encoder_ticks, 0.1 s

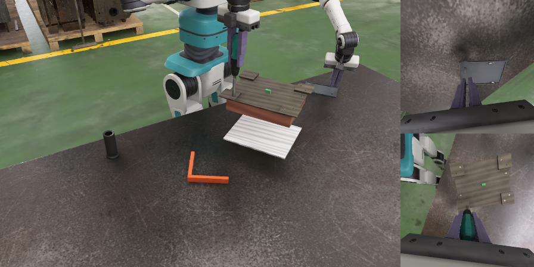R joints 111 63 -96 112 -75 98 -37, 406 -289 322, 0 2 -100, 100 -6 0, 27. L joints 77 28 -106 64 -100 86 -23, 509 306 43, -17 33 -93, -89 -45 1, 8. Torso joints 409. Base. Camera 1045 -1125 802, -56 58 -59, 72 69 0
3316,2763,960,3319,1194,3160,1628,27,2929,2369,846,2774,911,3023,1782,8,409,0,0,2048

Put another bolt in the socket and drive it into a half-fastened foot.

3316,2763,960,3320,1194,3159,1628,0,2929,2369,846,2774,911,3023,1782,9,409,0,0,2048
